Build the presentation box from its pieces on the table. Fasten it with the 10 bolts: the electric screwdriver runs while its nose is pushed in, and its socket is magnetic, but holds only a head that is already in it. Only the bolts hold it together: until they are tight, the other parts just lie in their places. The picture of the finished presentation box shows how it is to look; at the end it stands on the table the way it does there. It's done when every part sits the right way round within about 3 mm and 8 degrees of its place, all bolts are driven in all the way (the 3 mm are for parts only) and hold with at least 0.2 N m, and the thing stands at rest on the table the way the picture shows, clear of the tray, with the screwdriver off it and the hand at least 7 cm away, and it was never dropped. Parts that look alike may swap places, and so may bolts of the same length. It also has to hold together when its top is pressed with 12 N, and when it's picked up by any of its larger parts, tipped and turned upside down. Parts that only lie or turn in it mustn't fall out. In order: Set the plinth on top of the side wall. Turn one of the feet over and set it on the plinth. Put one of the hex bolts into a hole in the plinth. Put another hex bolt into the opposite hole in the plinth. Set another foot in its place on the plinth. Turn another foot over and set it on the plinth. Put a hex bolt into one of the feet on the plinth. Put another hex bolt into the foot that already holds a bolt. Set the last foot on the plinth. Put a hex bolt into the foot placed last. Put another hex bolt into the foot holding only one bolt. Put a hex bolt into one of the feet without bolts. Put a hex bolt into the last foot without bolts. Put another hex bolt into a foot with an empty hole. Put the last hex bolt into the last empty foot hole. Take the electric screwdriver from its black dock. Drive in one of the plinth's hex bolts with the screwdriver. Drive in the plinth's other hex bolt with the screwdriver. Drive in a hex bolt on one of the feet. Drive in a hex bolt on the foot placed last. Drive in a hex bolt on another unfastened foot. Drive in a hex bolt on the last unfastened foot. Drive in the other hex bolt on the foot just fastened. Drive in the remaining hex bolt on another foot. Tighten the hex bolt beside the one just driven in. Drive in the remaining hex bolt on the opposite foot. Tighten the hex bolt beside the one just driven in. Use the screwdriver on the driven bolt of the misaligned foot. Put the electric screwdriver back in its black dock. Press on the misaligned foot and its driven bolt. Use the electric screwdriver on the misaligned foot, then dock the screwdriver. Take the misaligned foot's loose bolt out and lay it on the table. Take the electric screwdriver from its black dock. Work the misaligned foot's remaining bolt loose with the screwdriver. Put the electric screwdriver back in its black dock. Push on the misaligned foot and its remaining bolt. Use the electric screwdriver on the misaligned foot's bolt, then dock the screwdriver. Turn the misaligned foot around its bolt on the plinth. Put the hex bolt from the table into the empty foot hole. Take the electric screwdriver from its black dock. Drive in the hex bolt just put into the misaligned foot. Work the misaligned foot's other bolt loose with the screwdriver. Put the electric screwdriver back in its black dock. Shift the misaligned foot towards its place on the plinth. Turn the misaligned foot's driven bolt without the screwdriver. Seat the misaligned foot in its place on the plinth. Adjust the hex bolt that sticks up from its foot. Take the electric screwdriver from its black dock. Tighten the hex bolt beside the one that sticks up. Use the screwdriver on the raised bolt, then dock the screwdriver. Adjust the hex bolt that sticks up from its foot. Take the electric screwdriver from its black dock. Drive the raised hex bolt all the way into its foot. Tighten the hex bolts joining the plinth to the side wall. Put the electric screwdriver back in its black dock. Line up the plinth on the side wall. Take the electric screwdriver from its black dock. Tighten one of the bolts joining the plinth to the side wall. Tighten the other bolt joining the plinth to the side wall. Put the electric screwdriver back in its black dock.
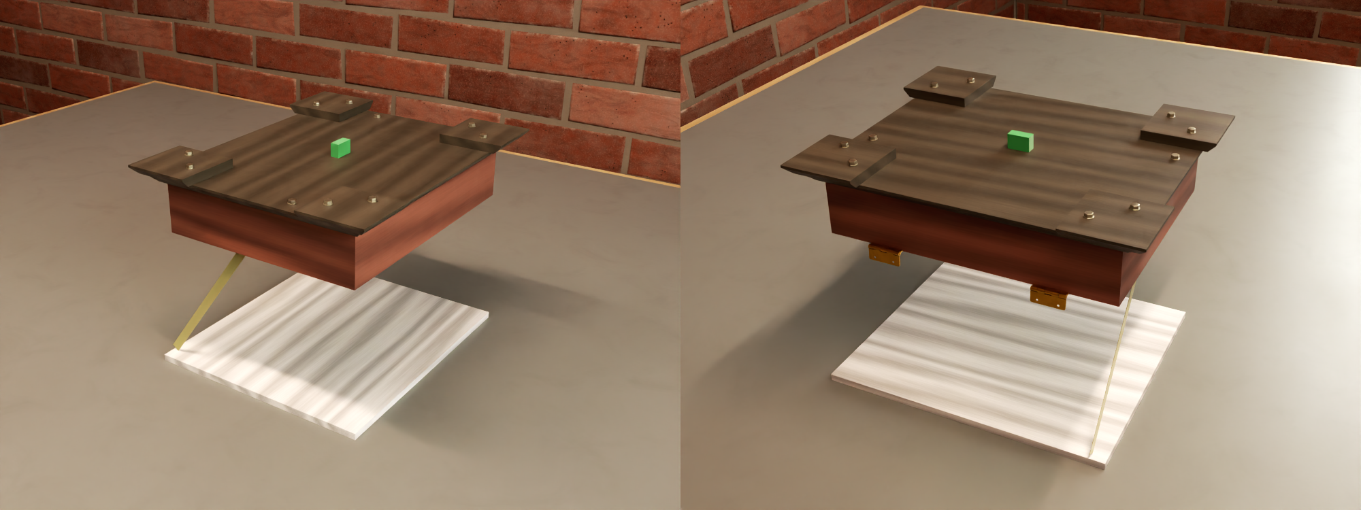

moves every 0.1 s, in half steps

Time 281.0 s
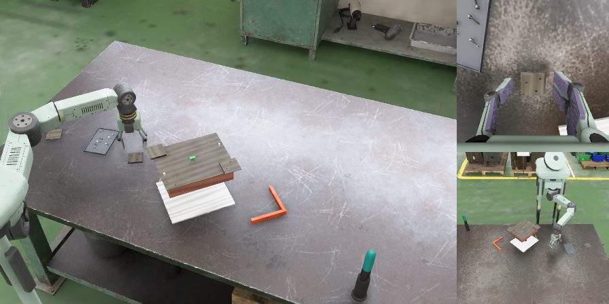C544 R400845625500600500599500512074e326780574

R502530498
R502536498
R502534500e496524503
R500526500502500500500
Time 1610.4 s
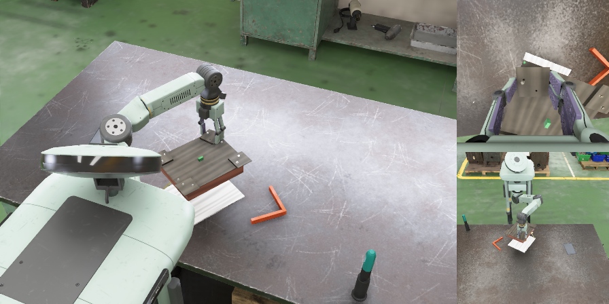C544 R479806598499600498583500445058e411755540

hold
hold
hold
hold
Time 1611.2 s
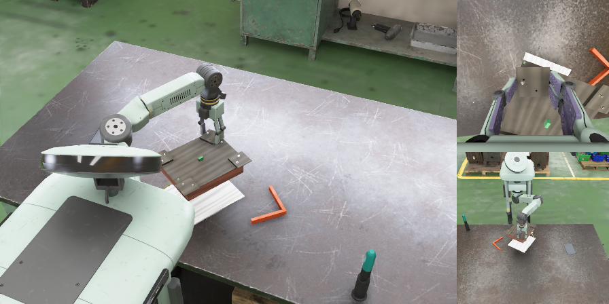C544 R479806598499600498583500445058e411755540

hold
hold
hold
hold
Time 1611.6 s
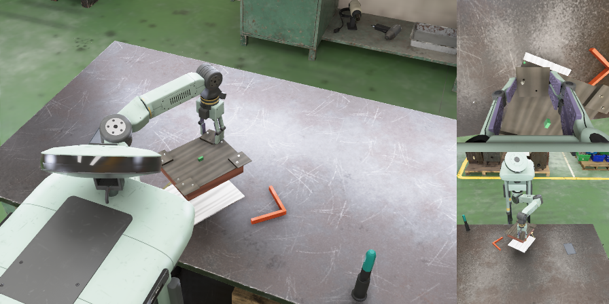C544 R479806598499600498583500445058e411755540

hold
hold
R500498500
hold
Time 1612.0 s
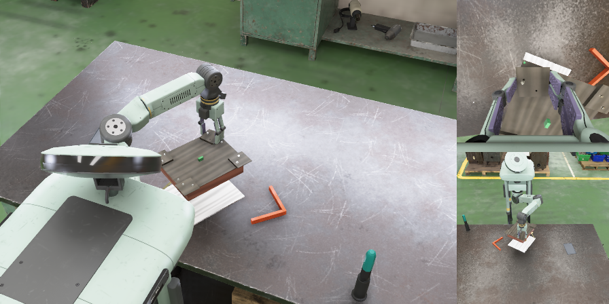C544 R479806598499600498583500445058e411755540

hold
hold
hold
hold
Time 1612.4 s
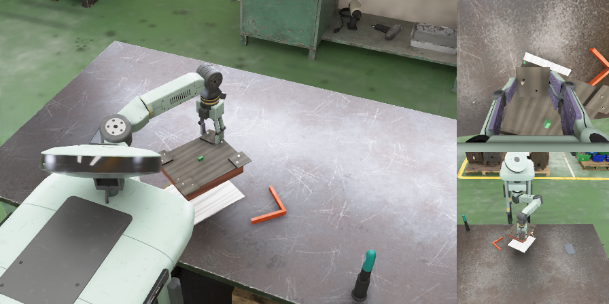C544 R479806598499600498583500445058e411755540

hold
hold
R500498500500494500500
R500498502500486500500
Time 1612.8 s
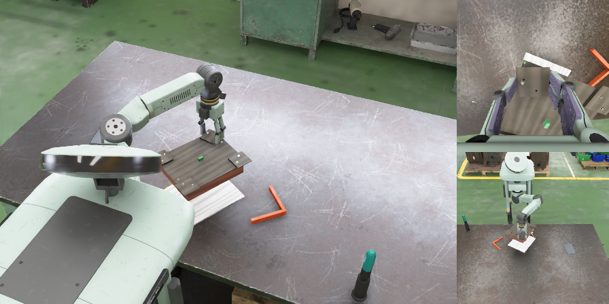C544 R479806598499600498585500447058e411755540

R502498502500482500500
R502498502500482500500
R500498502500486500500
hold
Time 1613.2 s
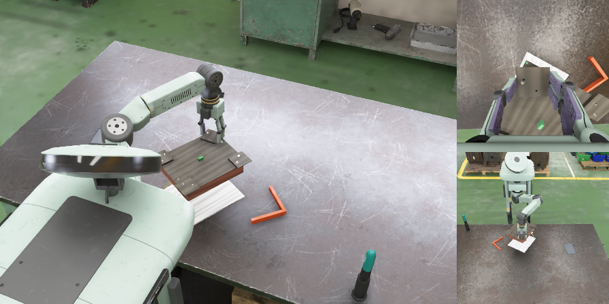C544 R479806598499600498590500457058e412754540

hold
hold
hold
hold
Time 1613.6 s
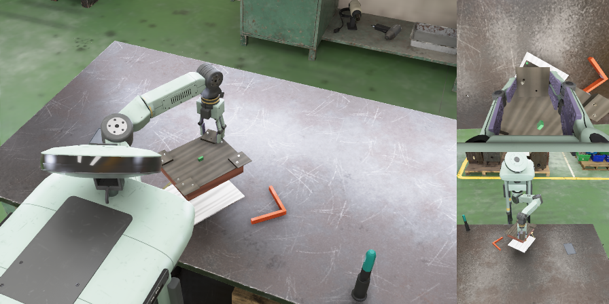C544 R479806598499600498590500457058e412754540

hold
hold
R500498500502498500500
R500498500502492500500
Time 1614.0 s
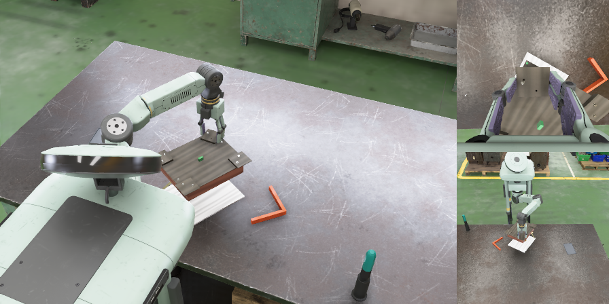C544 R479806598499600499591500458058e412754540

R500498502500486500500
R500498502500482500500
R502498502500482500500
R500498502500488500500
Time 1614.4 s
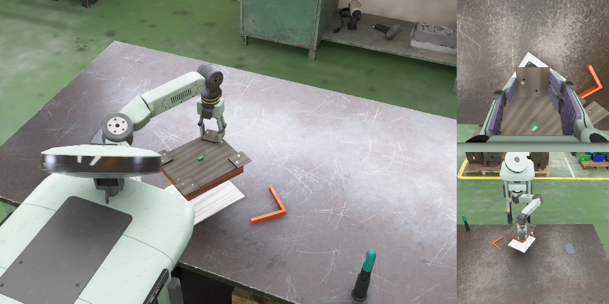C544 R480806599499600498595500468058e412754540

R500498500
hold
hold
hold
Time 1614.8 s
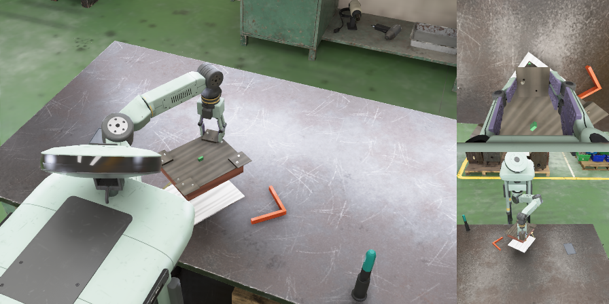C544 R480806599499600498595500470058e413754540

hold
hold
hold
R500498500500496500500
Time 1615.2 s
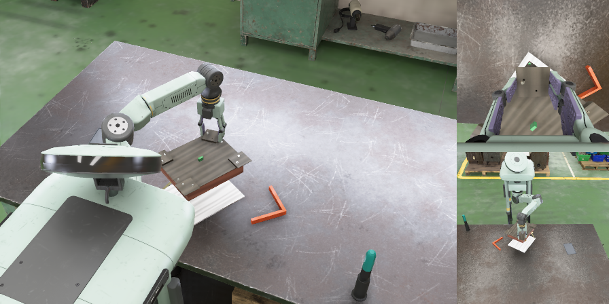C544 R480806599499600498595500470058e413753540

R500498500500490498500
R500498502500484498500e499512504
R500498502500480500500
R502498502500482500500e499514506
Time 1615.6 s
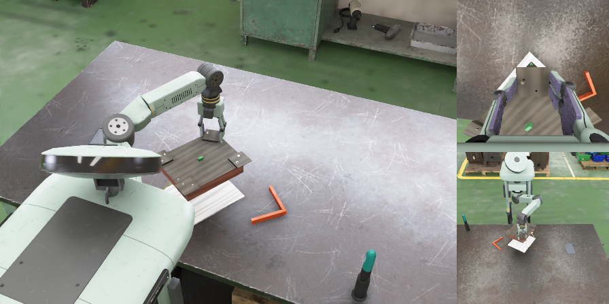C544 R480806599499600498598500481058e413755540

hold
hold
hold
hold
